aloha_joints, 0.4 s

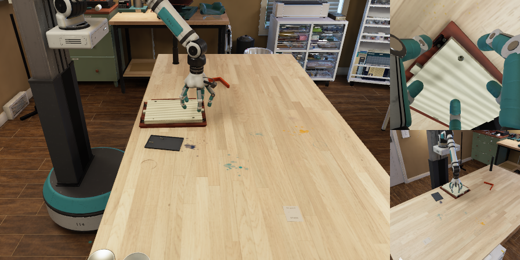R joints 24 64 70 0 47 161, 657 -265 863, -1 0 -100, -100 9 1, 100, tips 0 -58 147, 55 -18 147, 34 47 147, -34 47 147, -55 -18 147. Torso joints 776. Base. Camera 685 -1567 1505, -2 86 -52, 100 3 0
[0.419, 1.108, 1.220, 0.000, 0.818, 2.812, 0.63, 0.000, -0.058, 0.147, 0.055, -0.018, 0.147, 0.034, 0.047, 0.147, -0.034, 0.047, 0.147, -0.055, -0.018, 0.147, 0.776, 0.000, 0.000, 0.000]

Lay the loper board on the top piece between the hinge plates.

[0.428, 1.153, 1.228, -0.062, 0.904, 2.846, 0.63, 0.000, -0.059, 0.147, 0.056, -0.018, 0.147, 0.034, 0.047, 0.147, -0.034, 0.048, 0.147, -0.055, -0.018, 0.147, 0.776, 0.000, 0.000, 0.001]
